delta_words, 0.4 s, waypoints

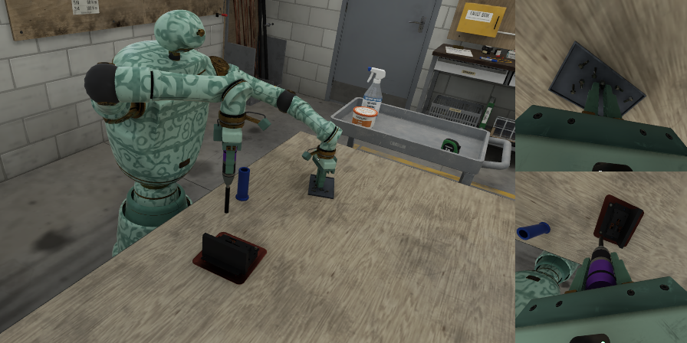R -33 519 913, -1 100 0, 11 0 -99, 35. L 305 769 1264, 0 100 0, -23 0 97, 10. Base. Camera 784, 4 50 86, 100 -9 0

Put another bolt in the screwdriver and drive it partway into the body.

R up 1 close 10 L left 1 close 10 B500500500
